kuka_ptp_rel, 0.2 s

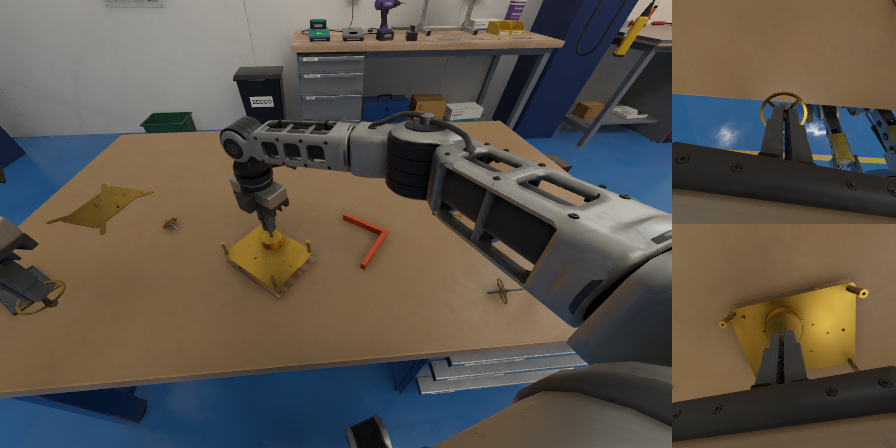R joints 82 4 -91 53 84 -84 104, 547 -18 91, 1 -1 -100, -81 -59 0, 4. L joints 80 64 -72 107 89 -99 20, 420 300 196, 0 -1 -100, -39 -92 1, 4. Torso joints 384. Base. Head -20 45. Camera 117 -27 500, 67 -24 -71, -34 -94 0

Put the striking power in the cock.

R: PTP_REL {A1 -0.02, A2 0.03, A3 0.06, A4 -0.12, A5 0.10, A6 -0.05, A7 -0.18}
R: GRIP(0.0)
L: GRIP(0.0)
